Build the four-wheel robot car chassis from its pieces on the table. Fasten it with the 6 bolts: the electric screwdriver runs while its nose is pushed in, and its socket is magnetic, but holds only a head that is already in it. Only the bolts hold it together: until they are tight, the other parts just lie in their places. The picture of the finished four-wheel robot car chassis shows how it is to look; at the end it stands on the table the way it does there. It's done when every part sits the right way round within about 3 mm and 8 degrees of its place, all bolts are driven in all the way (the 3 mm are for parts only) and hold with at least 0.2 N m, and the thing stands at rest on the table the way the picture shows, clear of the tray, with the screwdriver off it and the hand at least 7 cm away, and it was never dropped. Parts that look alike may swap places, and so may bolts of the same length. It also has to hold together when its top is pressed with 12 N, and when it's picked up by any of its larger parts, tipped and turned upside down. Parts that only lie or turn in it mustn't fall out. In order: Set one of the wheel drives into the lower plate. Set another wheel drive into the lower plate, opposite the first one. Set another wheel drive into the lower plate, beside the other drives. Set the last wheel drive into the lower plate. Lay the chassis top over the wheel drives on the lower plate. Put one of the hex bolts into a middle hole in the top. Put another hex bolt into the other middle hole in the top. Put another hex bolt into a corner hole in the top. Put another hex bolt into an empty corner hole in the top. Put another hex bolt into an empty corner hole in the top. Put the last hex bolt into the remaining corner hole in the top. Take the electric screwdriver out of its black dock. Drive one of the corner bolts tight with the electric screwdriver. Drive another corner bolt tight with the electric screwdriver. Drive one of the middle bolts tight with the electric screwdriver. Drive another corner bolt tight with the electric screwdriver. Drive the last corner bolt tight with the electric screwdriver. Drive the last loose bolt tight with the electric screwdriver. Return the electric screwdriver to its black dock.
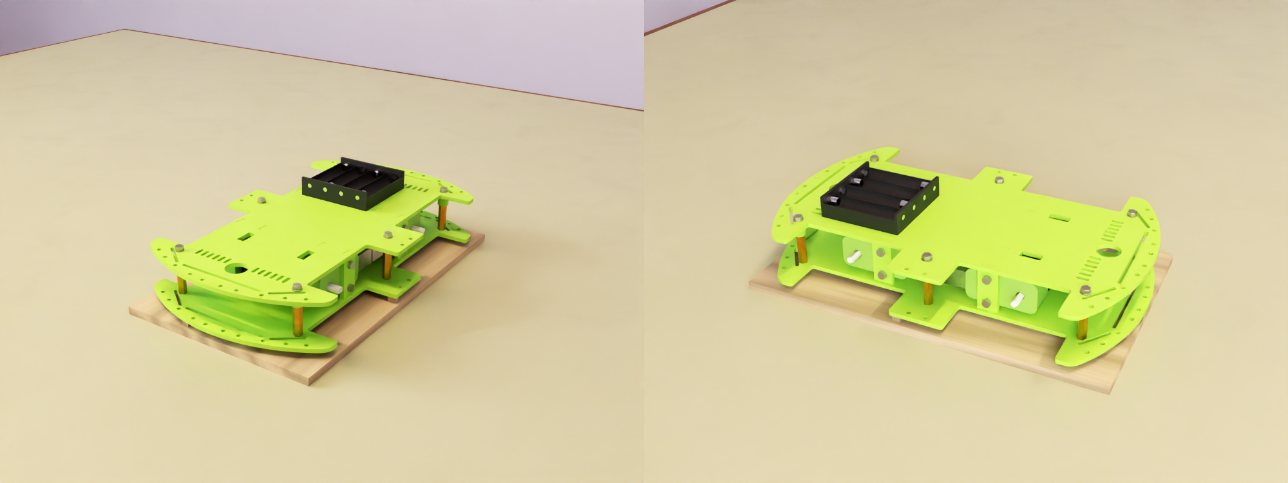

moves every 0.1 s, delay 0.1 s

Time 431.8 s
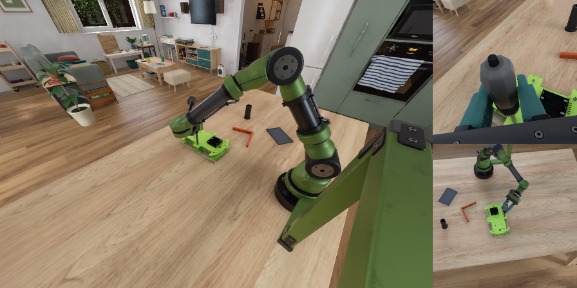C543 R476596392508549587600499492036e536524340

hold
hold
Re499502505
hold
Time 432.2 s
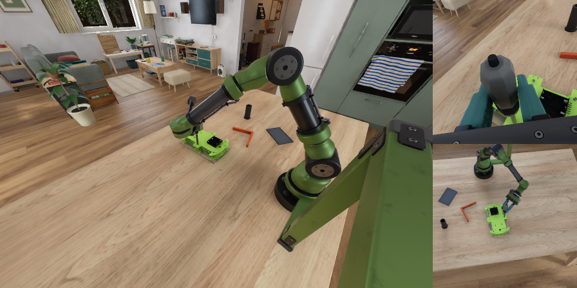C543 R476596392508549587600499492036e536524341

R501504501
hold
R501505501
hold
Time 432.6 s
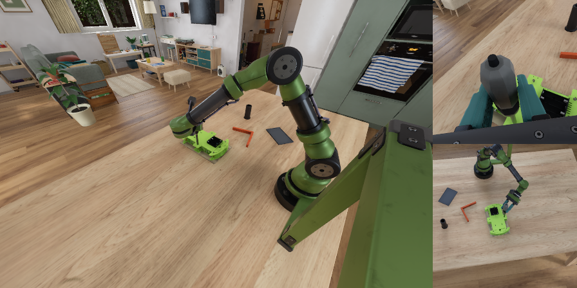C543 R476596392508549587600499492036e536524341

hold
R501504501
R501504501
hold
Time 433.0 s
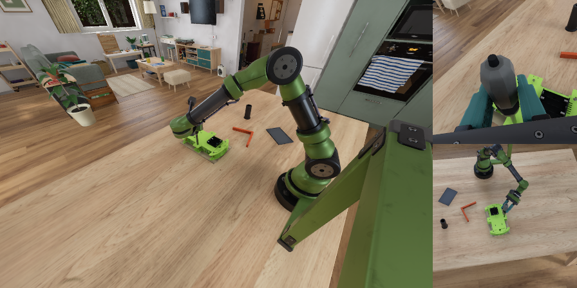C543 R476596392508549587600499492036e536524342

R500505501
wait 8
R501504501
R501502501
R501500501
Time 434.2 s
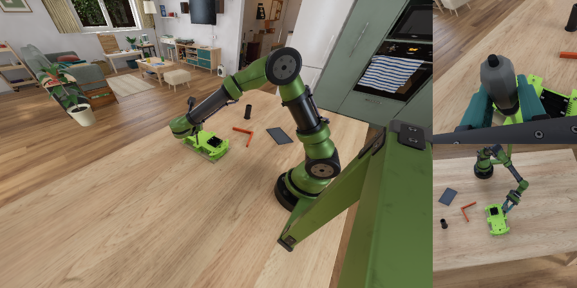C543 R476596392508549587600499492036e536524341

R501500501500498500500
R500500501500496500500
R500499501501495500500
R500498500501496500500
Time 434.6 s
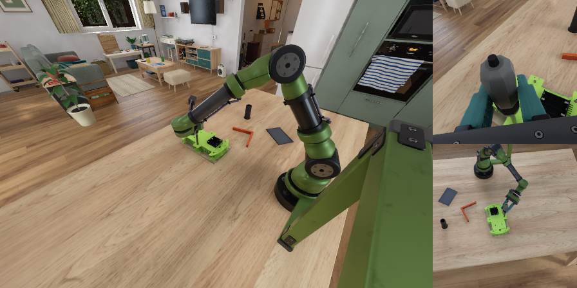C543 R476595392504549587600499496036e538523341

R500497500
R499494501
R500491502
R500490503
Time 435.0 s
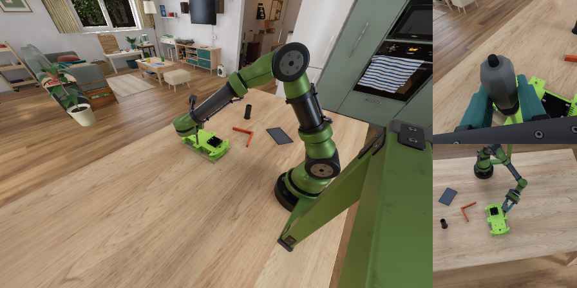C543 R476594393502549587600499498036e539522341

R500494502
hold
hold
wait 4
R498497501
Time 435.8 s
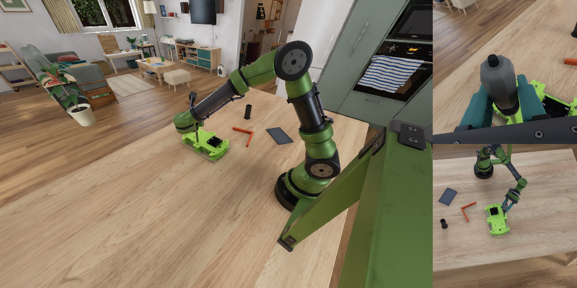C543 R476592393502549587600499498036e540521341

R495493504
R490492509500501500500
R484495516500502500500
R478498522500502500500
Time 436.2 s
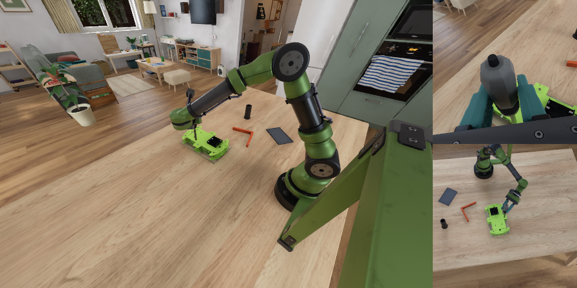C543 R472590397504549587600499496036e537523342

R475498526500502500500
R475498527501503500500
R477499525501503501500
R481502519
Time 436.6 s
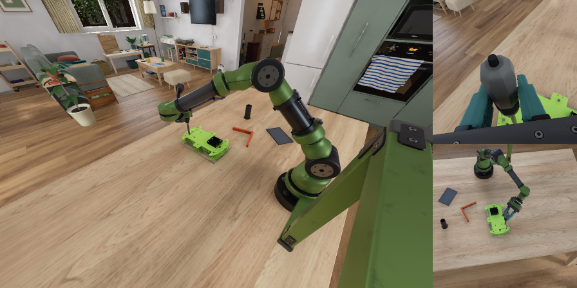C543 R462589408508549587600499492036e528532346

R488504512
R493505506500500500500
hold
hold
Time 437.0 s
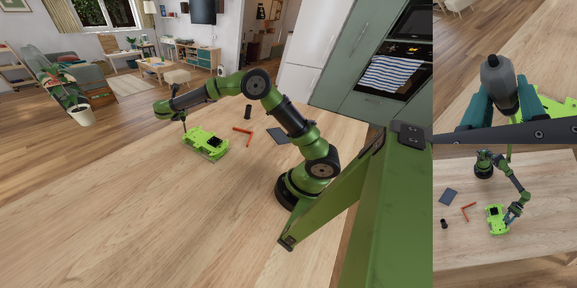C543 R458591412508549587600499491036e525536348

hold
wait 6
R500500497
R500501495
R499502494
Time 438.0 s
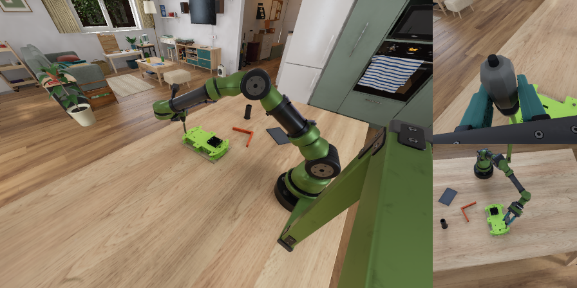C543 R458592411508549587600499492036e525536347

R499503496
R500503498
R500502499
R499501500
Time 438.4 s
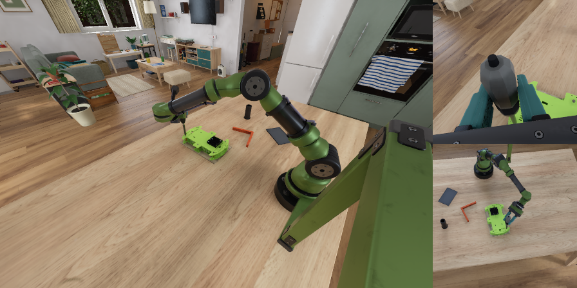C543 R458593410508549587600499491036e525536347

R499501500
R500501500
R500501500
R501501500
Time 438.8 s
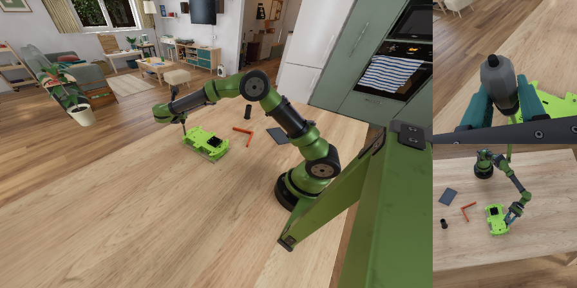C543 R458594410508549587600499492036e525537347

R501501499
R501501499
R501500498
R502500498
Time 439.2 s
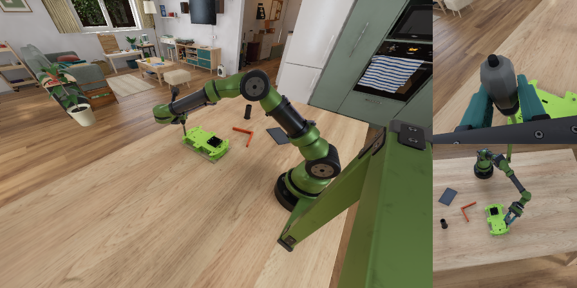C543 R458594409508549587600499492036e525537347

hold
R501500499
R501500499
hold
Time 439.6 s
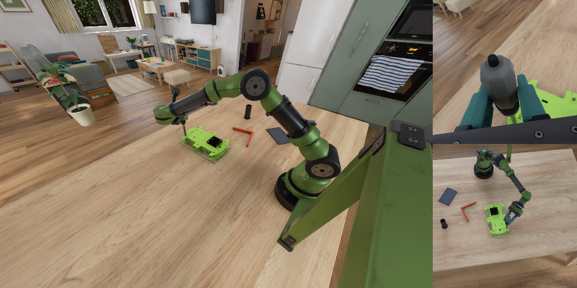C543 R459594409507548587600500492036e525536347

hold
R500501500
hold
R500501500
R500502500
